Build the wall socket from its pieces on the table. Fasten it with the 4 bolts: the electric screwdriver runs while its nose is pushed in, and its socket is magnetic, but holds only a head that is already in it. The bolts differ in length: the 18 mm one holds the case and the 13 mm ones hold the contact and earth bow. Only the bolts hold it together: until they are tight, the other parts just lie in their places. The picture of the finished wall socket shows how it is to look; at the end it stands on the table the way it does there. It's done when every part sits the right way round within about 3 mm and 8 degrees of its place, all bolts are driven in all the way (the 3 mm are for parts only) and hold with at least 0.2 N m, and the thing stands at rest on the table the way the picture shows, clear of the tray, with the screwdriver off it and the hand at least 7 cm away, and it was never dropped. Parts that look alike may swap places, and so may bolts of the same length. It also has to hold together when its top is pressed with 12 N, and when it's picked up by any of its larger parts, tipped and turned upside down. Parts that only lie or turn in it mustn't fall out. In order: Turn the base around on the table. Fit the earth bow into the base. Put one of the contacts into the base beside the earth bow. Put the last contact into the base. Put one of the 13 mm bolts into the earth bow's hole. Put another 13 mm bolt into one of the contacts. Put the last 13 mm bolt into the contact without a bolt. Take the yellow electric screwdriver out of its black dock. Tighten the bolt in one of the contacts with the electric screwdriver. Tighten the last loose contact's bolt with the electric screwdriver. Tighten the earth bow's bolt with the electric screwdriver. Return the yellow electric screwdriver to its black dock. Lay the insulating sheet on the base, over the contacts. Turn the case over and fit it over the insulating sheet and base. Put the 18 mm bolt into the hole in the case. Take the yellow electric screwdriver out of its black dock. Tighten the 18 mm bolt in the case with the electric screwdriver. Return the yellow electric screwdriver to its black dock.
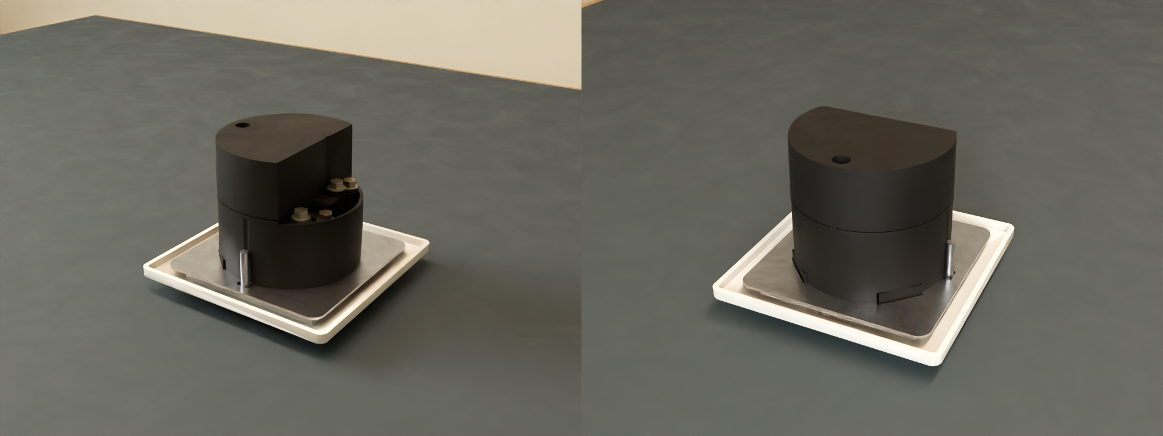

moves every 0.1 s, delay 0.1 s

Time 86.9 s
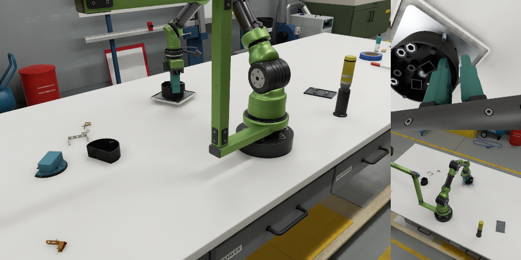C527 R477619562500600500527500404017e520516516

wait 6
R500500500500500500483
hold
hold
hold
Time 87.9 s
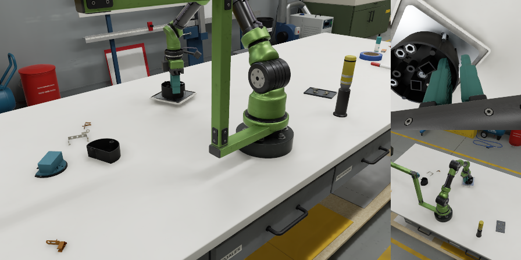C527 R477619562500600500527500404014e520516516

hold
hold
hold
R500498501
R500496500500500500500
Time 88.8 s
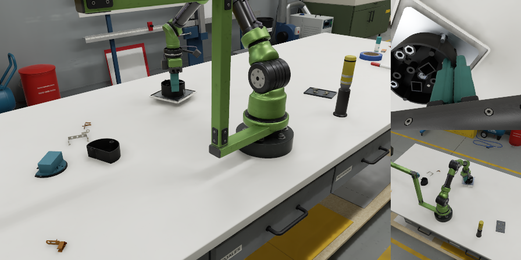C527 R476617562500600500516500401005e519515515

R489497499501535500500
R488498501501537501500
R489499502501537501500
R491499504501537500500
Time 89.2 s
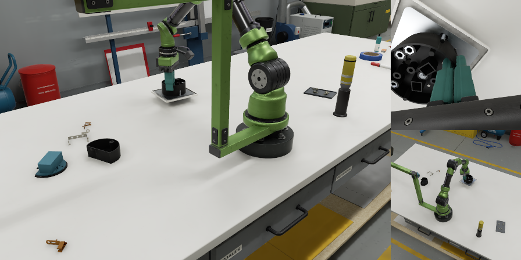C527 R472616561500600501467501406005e515516513

R492499506500538500500
R492499508500538500500
R493499509501538500500
R495499510501539500500
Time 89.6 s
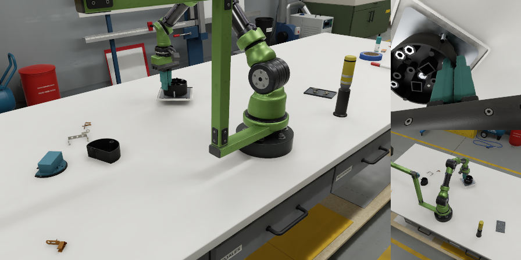C527 R468616563500600500421500439005e510519512

R498499511501539500500
R500498511501538500500
R502499511500537500500
R503499511500537500500
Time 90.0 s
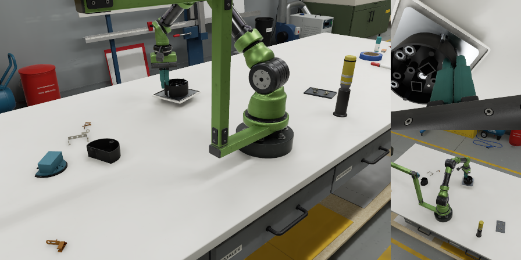C527 R466616568500600501400500493005e506521512

R506499510500538499500
R507499510500538499500
R509500509500536499500
R509501507500532500500
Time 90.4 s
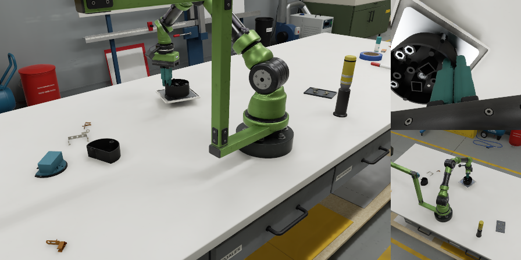C527 R468616573500600500412500548005e503524512

R508502505500525500500
R506503503500517499500
R503503501500508499500
R501502500
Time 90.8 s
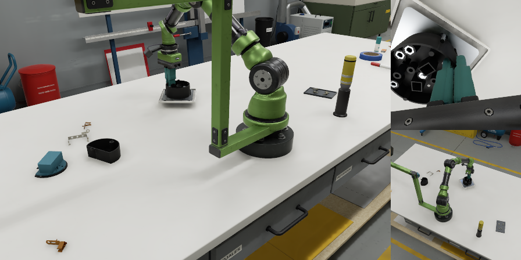C527 R471617575501600500437500578005e501525512

R501501500499501500500
hold
hold
hold
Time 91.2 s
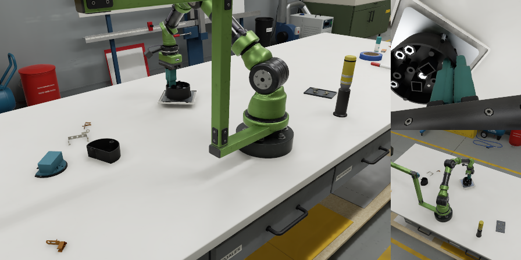C527 R472618575500600500439500579005e501526512

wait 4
R500500500
R500502500
R500503500
R500503500
R500503500
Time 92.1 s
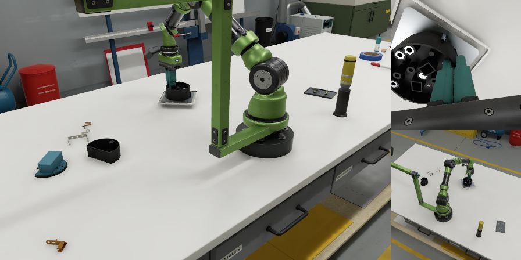C527 R472619575500600500439500579005e501526512

R500499500
hold
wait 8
R500500499500500500515
R500500499500500500514
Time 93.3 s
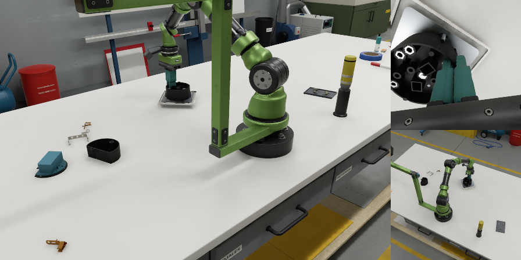C527 R472619575500600500439500579005e501526513

hold
hold
hold
hold
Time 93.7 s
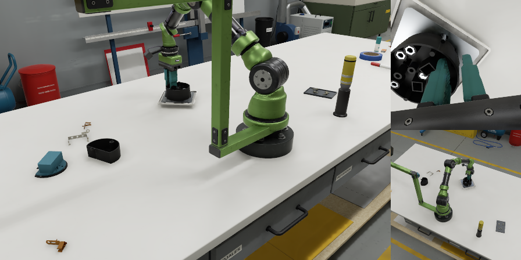C527 R472619575500600500439500579019e501526512

R500498500
R501494500
R501488500
R500481500
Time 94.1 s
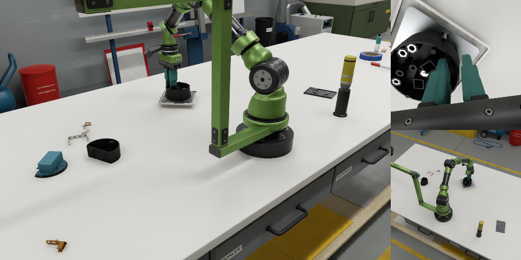C527 R472617575500600500439500579019e501525512

R499476500
R500475501
R500479501
R500485500
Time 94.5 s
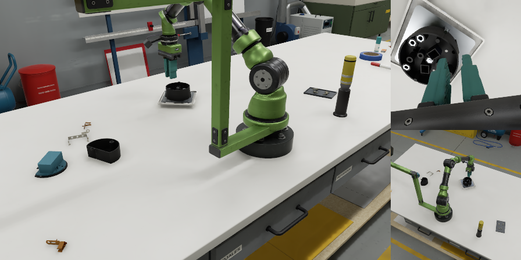C527 R472607575500600500439500579019e503522510

R499491500
hold
hold
hold
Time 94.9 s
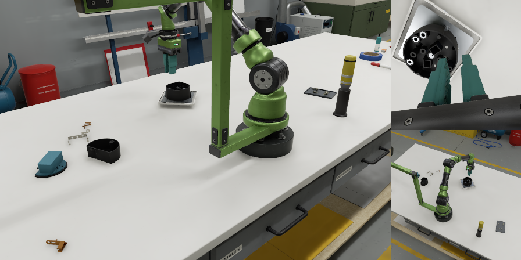C527 R472604575500600500439500579019e504521509

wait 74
R499499499500498500500
R496498498500494500500
R492497495500487500540
R486496492499477500540
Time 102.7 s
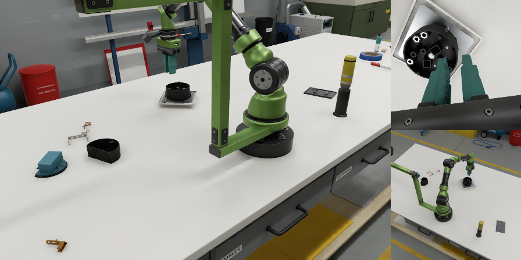C527 R471604575500600500436500577019e504521509

R479496488498468499540
R474496485498461499540
R472497482498456500540
R472499481498455501540
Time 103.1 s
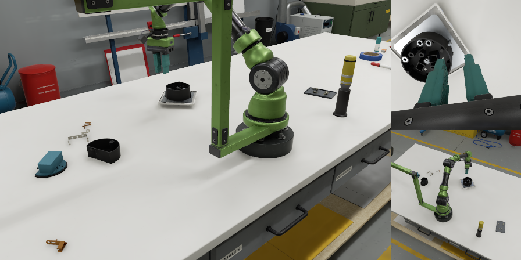C527 R463602570502600498409502541032e503522509

R473500480497455501540
R473500479497455501533
R473501478497455501500
R473502478497455502500
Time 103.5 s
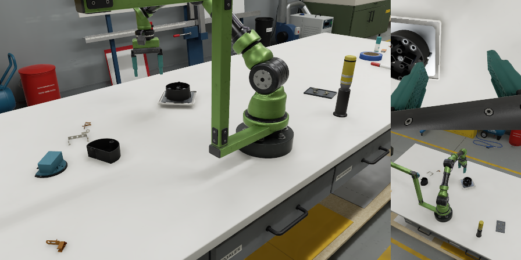C527 R451602561503600496403502474090e502523510

R474503477497455502500
R474503475497455502500
R474504474497455503500
R476504474497456503500
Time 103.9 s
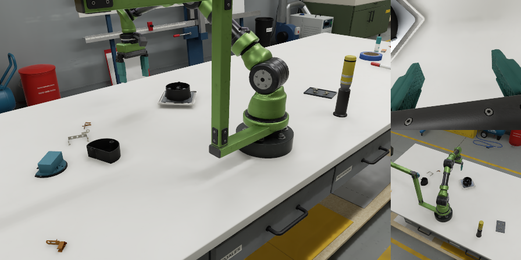C527 R439603551504600494441497419094e498527510

R477505473496457503500
R477505472496456503500
R478506472496456504500
R479506472496457504500
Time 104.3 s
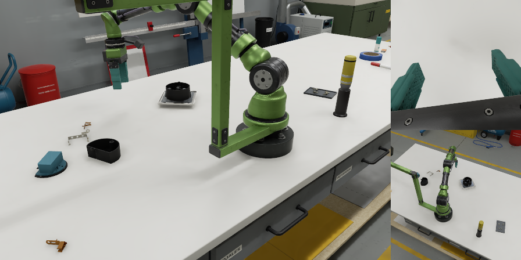C527 R429605539505599491504491400094e494531510

R480507471496457504500
R480508469496456505500
R480509467495456505500
R481510466495456505500
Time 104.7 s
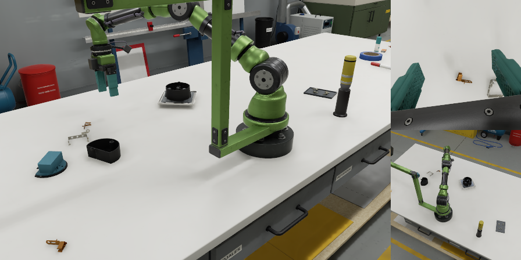C527 R420608526505599488565488425094e489536508

R482511466495455506500
R483512463494453507500
R484513463494454507500
R486514466495460506500
